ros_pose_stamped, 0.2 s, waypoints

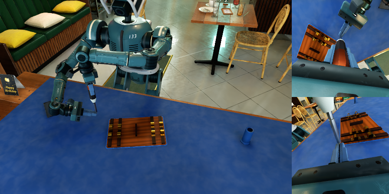R 487 -49 829, -41 85 -33, 90 43 -1, 2. L 482 -37 990, 0 -1 -100, -74 -67 0, 31. Base. Camera 1201 518 1663, -72 -26 -64, -32 95 -3
right_pose: {position: {x: 0.4874, y: -0.0493, z: 0.8288}, orientation: {x: -0.438, y: -0.686, z: -0.308, w: 0.493}}
right_gripper: {position: 0.0016}
left_pose: {position: {x: 0.4817, y: -0.0366, z: 0.9903}, orientation: {x: 0.914, y: -0.405, z: 0.003, w: 0.003}}
left_gripper: {position: 0.0307}
base: {forward: 0.0000, left: 0.0000, turn_left: 0.000}

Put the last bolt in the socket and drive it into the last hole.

right_pose: {position: {x: 0.4869, y: -0.0485, z: 0.8308}, orientation: {x: -0.438, y: -0.686, z: -0.308, w: 0.493}}
right_gripper: {position: 0.0003}
left_pose: {position: {x: 0.4815, y: -0.0366, z: 0.9916}, orientation: {x: 0.914, y: -0.405, z: 0.003, w: 0.003}}
left_gripper: {position: 0.0000}
